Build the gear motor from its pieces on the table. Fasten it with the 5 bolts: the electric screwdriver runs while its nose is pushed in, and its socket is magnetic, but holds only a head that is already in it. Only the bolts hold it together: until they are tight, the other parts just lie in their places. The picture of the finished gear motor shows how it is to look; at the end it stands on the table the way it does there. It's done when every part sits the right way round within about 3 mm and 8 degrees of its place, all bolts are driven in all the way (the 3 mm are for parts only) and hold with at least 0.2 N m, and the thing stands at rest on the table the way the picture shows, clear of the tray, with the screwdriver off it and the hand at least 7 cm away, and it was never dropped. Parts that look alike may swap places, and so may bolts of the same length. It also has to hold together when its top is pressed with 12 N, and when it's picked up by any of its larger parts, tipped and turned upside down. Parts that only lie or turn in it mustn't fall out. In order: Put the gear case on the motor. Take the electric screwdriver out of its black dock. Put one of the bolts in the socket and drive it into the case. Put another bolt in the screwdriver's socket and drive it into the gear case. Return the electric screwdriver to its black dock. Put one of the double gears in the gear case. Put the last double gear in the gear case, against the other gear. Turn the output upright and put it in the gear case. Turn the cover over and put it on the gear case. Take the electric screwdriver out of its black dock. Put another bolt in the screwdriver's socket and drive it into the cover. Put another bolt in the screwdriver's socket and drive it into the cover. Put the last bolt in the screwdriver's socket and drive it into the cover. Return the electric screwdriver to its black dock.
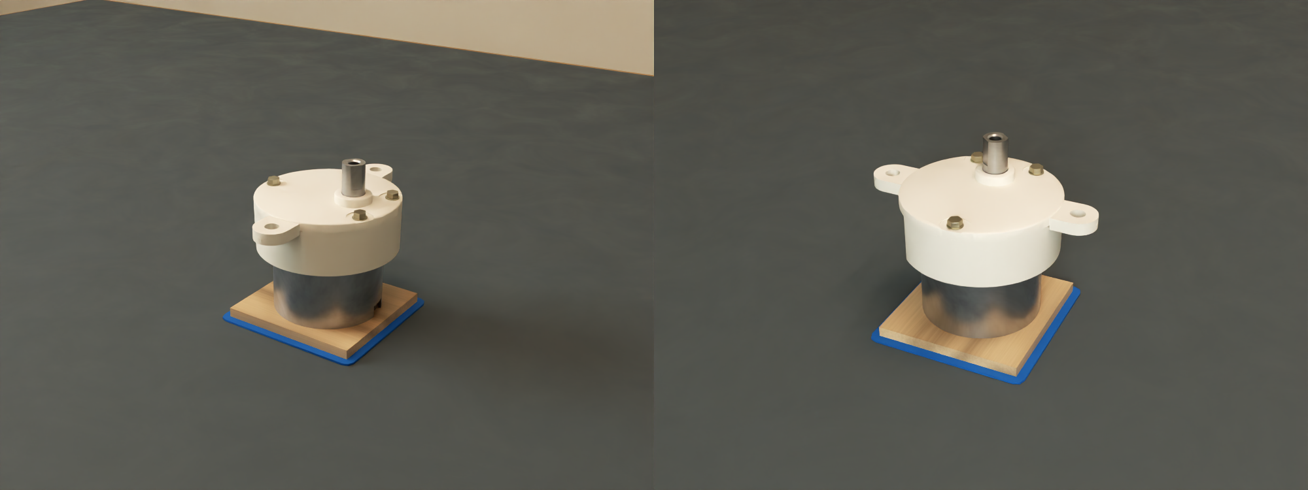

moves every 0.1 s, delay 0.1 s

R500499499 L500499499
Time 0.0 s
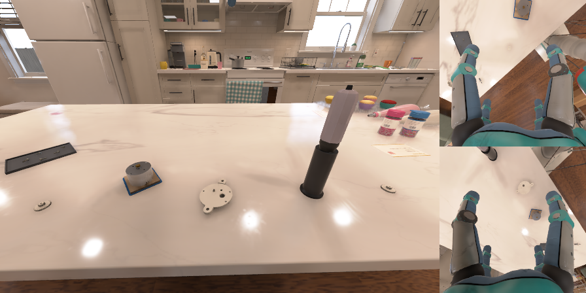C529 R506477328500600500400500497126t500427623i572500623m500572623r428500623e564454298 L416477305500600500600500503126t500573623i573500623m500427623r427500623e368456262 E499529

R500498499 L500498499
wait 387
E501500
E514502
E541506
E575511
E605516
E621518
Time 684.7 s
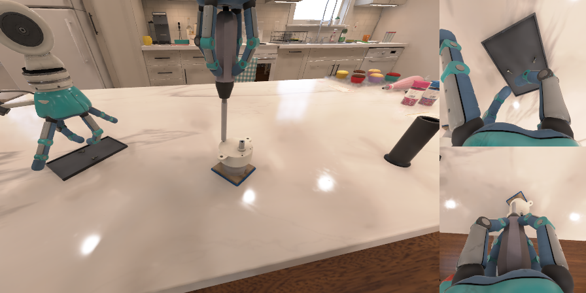C535 R499515319499600500586501449025t500483622i520500622m500521622r482500622e569449298 L420556324500600500402500519012t500513611i596500609m500487611r404500608e383465274 E495535

Rt502529480i458497464m508462470r535496472
Rt502529480i458497464m508462470r535496472
Rt502529480i458497464m508462470r535496472
R501504499t502529480i458497464m508462470r535496472
Rt502529480i458497464m508462470r535496472
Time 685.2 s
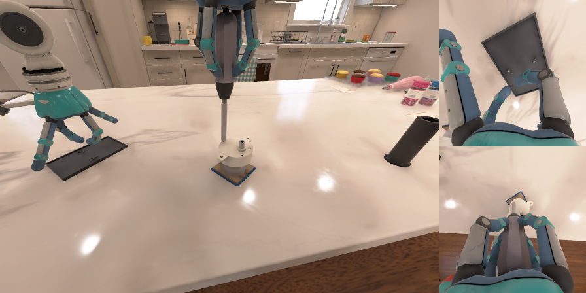C535 R499515319498600500586501449025t500483622i520500622m500521622r482500622e569449298 L420556324500600500402500519012t500513611i596500609m500487611r404500608e383465274 E495535

Rt502529480i458497464m508462470r535496472
Rt502529480i458497464m508462470r535496472
Rt502529480i458497464m508462470r535496472
Rt502529479i458497464m508462470r535496472
Rt502529480i458497464m508462470r535496472
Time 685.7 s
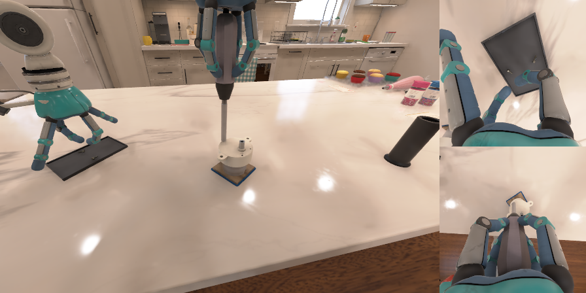C535 R499515319498600500586502449025t500483622i520500622m500521622r482500622e569449298 L420556324500600500402500519012t500513611i596500609m500487611r404500608e383465274 E495535

R500504499t502529480i458497464m508462470r535496472
Rt502529480i458497464m508462470r535496472
R501503499t502529479i459497464m508462470r535496472
Rt502529479i459497464m508462470r535496472
R501503499t502529479i458497464m508462470r535496472
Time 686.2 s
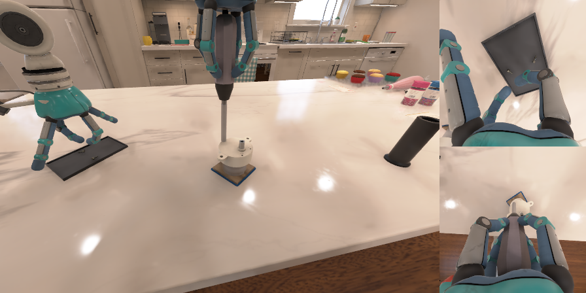C535 R499516319499600500586501449025t500483622i520500622m500521622r482500622e569449298 L420556324500600500402500519012t500513611i596500609m500487611r404500608e383465274 E495535

Rt502529480i459497464m508462470r535496472
R501504499t502529480i459497465m508462470r535496472
Rt502529479i459497464m508462470r535496472
R501503499t502529479i459497464m508462470r535496472
Rt502529479i459497464m508462470r535496472
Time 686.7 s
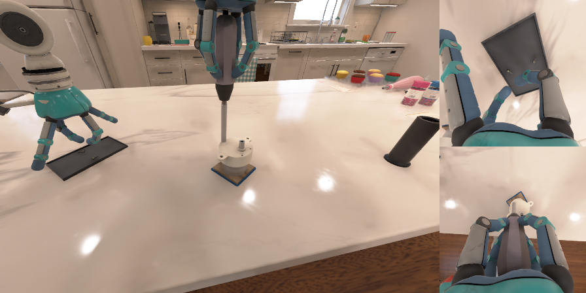C535 R499516319499600500586501449025t500483622i520500622m500521622r482500622e569449298 L420556324500600500402500519012t500513611i596500609m500487611r404500608e383465274 E495535

Rt502529480i459497464m508462470r535496472
Rt502529480i459497464m508462470r535496472e505527506
Rt502529479i459497464m508462470r535496472
Rt502529479i459497465m508462470r535496472
Rt502529480i459497465m508462470r535496472
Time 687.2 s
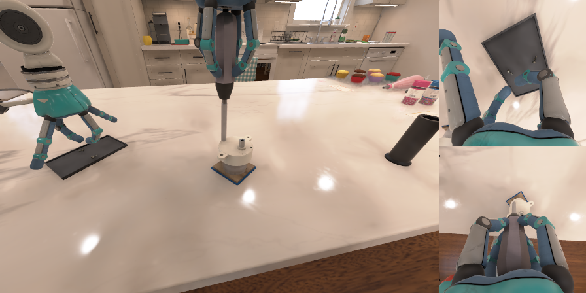C535 R500515319498600500586501449025t500483622i520500622m500521622r482500622e570455300 L420555324499600500402499519012t500513611i596500609m500487611r404500608e383465274 E495535

Rt502528480i459497465m508462470r536496472
R501504499t502529480i459497465m508462470r535496472
Rt502529479i459497465m508462470r535496472
Rt502529480i459497465m508462470r536496472
Rt502529480i459497465m508462470r535496472
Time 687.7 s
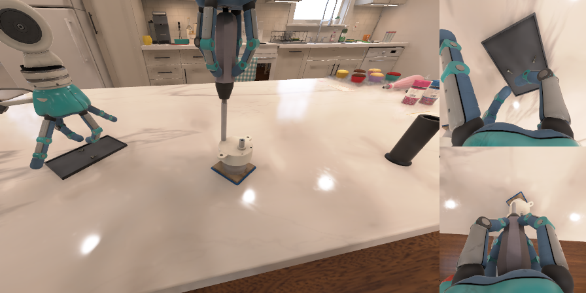C535 R499515319498600500586502449025t500483622i520500622m500521622r481500622e570455300 L420555324500600500402500519012t500513611i596500609m500487611r404500608e383464273 E495535

R501504499t502529480i459497465m508462470r535496472
Rt502529480i459497465m508462470r535496472
Rt502529480i459497465m508462470r535496472
Rt502529480i459497465m508462470r535496472
Rt502529480i459497465m508462470r535496472
Rt502529480i459497465m508462470r535496472
Rt502529480i459497465m508462470r535496472
Rt502529480i459497465m508462470r535496472
Rt502529480i459497465m508462470r535496472e501510502
Rt502529480i459497465m508462470r535496472
Rt502529480i459496465m508462470r535496472
R500503499t502529480i459497465m508462470r535496472
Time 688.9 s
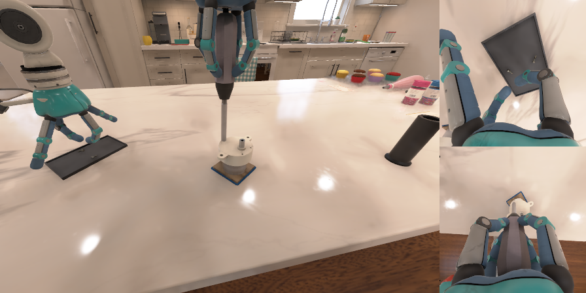C535 R499515319498600500586502449025t500483622i520500622m500521622r481500622e570457300 L420555324500600500402499519012t500513611i596500609m500487611r404500608e383465273 E495535

R500500499t502529480i459497465m508462470r535496472
R501497499t502529479i459496465m508462470r535496472
R501496499t502529479i459496465m508462470r535496472
R501495498t502529480i459497465m508462470r535496472
R500494498t502529480i459497465m508462470r535496472
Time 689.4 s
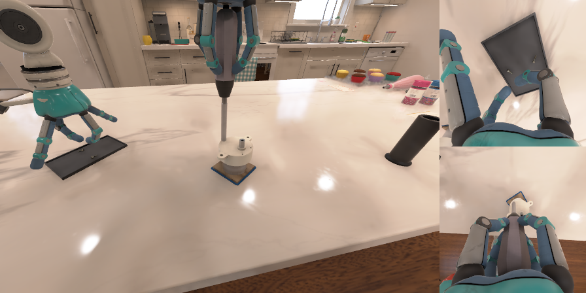C535 R499514318499600500586501449025t500483622i520500622m500521622r481500622e570456300 L420555324500600500402500519012t500513611i596500609m500487611r404500608e383465273 E495535

R500493499t502529480i459497464m508463470r535496472
R500493498t502529479i459497464m508463470r535496472
Rt502529479i459497464m508462470r535496472
Rt502529479i459496465m508462470r535496472
Rt502529479i459496465m508462470r535496472
